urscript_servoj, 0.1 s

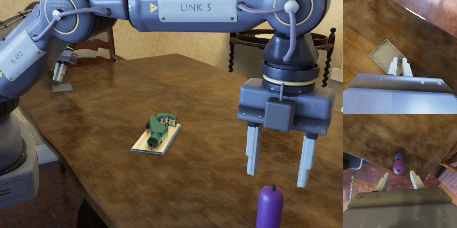R joints 50 38 -8 32 -7 94 -87, 362 -706 240, 0 -1 -100, 50 -86 0, 58. L joints 28 68 -51 31 22 103 157, 433 564 38, -44 -24 -87, -46 89 -1, 13. Torso joints 455. Base. Camera -16 -1023 511, 50 78 -37, 84 -54 1
servoj([0.8770, 0.6563, -0.1361, 0.5602, -0.1144, 1.6365, -1.5232]) # right
rq_move(121) # right
servoj([0.4954, 1.1913, -0.8828, 0.5454, 0.3787, 1.7940, 2.7459]) # left
rq_move(225) # left
set_torso([0.455])
set_base([0.000, 0.000, 0.0000])

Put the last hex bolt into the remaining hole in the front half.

servoj([0.4921, 1.1918, -0.8839, 0.5614, 0.3780, 1.7721, 2.7447]) # left
